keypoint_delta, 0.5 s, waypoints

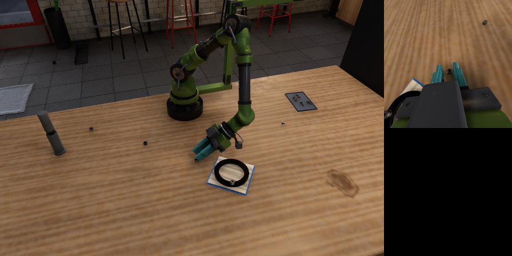R 7 741 721, -77 60 -24, -30 0 95, 26. Camera 782, -1 65 76, 100 2 0

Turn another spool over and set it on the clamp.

R500519498496498502498497503
